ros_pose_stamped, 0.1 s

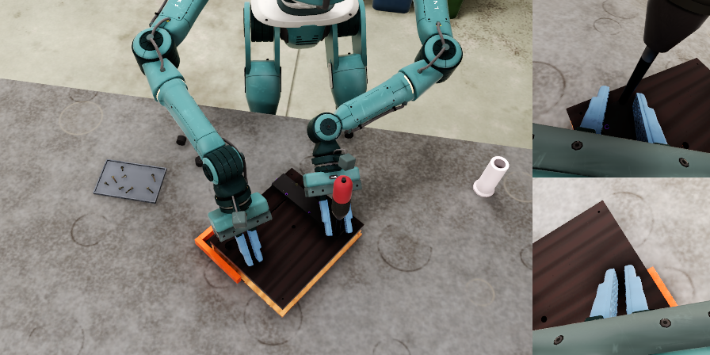R 700 -217 826, 54 21 -81, 36 -93 0, 11. L 656 -36 833, 85 6 -52, 6 -100 -1, 31. Base. Camera 1154 -239 1830, -54 6 -84, 10 100 0
right_pose: {position: {x: 0.6997, y: -0.2173, z: 0.8257}, orientation: {x: -0.936, y: -0.176, z: -0.300, w: 0.055}}
right_gripper: {position: 0.0109}
left_pose: {position: {x: 0.6562, y: -0.0364, z: 0.8328}, orientation: {x: -0.872, y: -0.025, z: -0.488, w: 0.021}}
left_gripper: {position: 0.0310}
base: {forward: 0.0000, left: 0.0000, turn_left: 0.000}

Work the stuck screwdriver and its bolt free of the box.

right_pose: {position: {x: 0.6997, y: -0.2173, z: 0.8099}, orientation: {x: -0.939, y: -0.177, z: -0.291, w: 0.054}}
right_gripper: {position: 0.0110}
left_pose: {position: {x: 0.6491, y: -0.0375, z: 0.8400}, orientation: {x: -0.874, y: -0.022, z: -0.485, w: 0.020}}
left_gripper: {position: 0.0581}
base: {forward: -0.0002, left: 0.0001, turn_left: 0.000}
